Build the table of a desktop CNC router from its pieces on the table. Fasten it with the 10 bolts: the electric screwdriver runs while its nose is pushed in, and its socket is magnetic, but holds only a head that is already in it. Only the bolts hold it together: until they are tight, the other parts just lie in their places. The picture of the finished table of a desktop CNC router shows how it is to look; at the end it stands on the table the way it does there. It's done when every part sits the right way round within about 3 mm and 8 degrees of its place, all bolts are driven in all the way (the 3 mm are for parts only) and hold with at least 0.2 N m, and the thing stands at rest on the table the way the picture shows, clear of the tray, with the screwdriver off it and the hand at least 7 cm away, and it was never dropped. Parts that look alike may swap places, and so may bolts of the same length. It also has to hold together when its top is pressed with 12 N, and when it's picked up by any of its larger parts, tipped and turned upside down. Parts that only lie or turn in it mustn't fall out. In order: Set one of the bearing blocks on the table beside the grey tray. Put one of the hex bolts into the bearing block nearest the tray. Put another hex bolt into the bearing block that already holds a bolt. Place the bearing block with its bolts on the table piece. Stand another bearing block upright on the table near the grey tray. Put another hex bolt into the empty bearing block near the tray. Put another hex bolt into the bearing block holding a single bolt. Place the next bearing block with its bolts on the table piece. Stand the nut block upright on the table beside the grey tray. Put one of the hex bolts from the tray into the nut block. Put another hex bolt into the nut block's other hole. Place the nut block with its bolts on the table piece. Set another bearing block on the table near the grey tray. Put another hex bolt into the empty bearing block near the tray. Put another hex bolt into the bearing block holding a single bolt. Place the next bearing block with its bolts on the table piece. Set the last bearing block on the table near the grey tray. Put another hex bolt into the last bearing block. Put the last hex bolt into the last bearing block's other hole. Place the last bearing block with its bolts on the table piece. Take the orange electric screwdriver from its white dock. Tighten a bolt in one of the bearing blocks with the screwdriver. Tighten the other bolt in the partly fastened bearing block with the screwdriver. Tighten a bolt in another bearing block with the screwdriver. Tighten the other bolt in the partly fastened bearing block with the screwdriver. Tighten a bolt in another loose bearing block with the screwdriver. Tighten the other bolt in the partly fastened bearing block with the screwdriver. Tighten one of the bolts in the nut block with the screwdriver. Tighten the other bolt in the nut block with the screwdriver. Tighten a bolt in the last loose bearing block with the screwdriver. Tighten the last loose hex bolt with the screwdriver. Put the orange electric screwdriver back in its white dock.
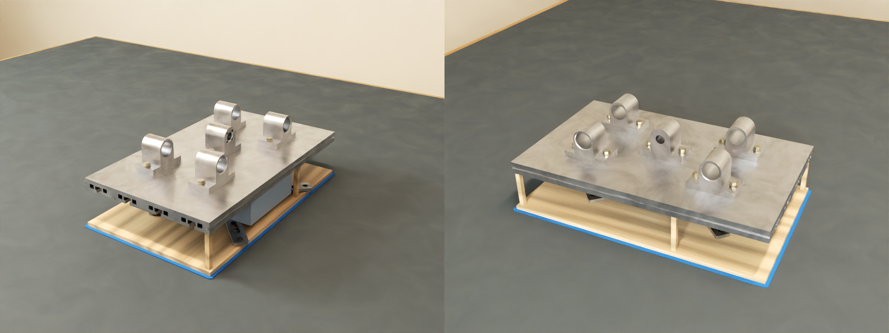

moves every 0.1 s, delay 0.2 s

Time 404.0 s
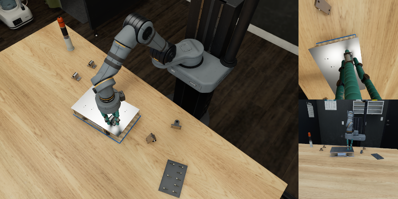C556 R456747391500600500493500400034e490642428

hold
hold
hold
hold
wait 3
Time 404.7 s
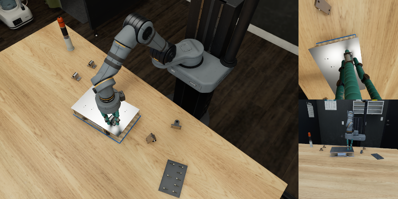C556 R456747391500600500493500400034e490642428

hold
hold
hold
hold
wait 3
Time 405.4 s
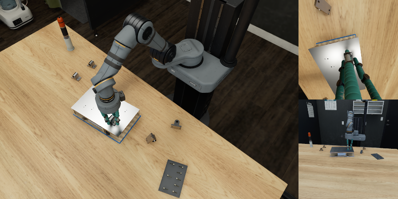C556 R456747391500600500493500400034e490642428

hold
hold
hold
hold
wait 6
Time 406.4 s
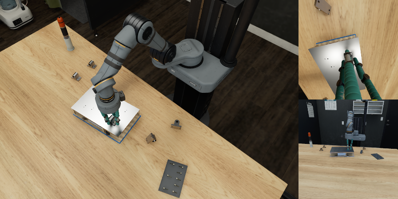C556 R456747391500600500493500400034e490642428

hold
hold
hold
hold
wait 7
